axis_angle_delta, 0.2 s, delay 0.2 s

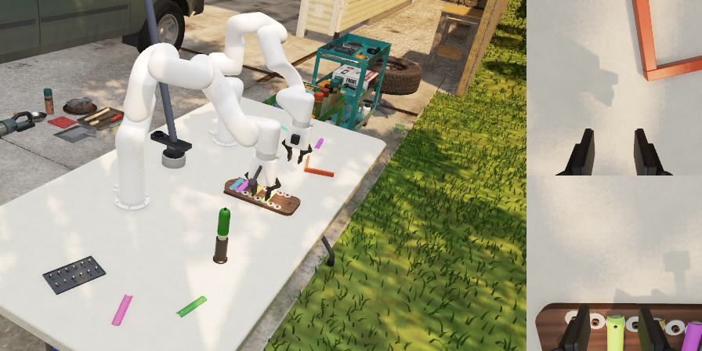R 462 -95 87, 0 0 -100, -100 -4 0, 45. L 445 256 84, 0 0 -100, 100 7 0, 37. Camera 1058 -1475 1010, -35 80 -49, 88 46 12

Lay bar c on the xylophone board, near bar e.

left position: -0.5 9.9 -0.1; rotation: 0.22 0.12 0.97 1.3; gripper: 3.3
